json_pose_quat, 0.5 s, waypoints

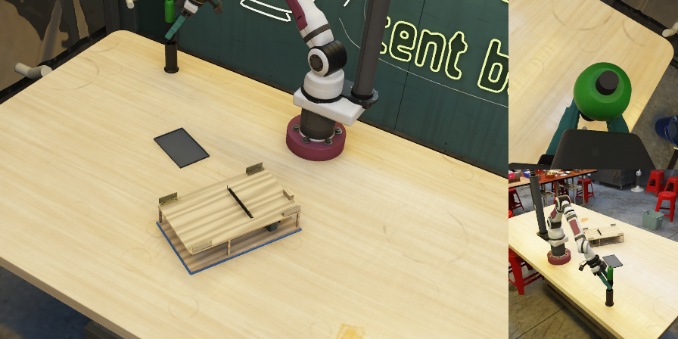R -62 -561 139, 27 -47 -84, -86 -50 0, 30. Camera 1498 624 1301, -66 -36 -66, -52 85 5
{"arm": {"position": [-0.062, -0.561, 0.139], "rotation": [0.139, 0.832, -0.478, 0.244], "gripper": 0.030}}

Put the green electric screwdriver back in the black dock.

{"arm": {"position": [-0.062, -0.561, 0.130], "gripper": 0.000}}
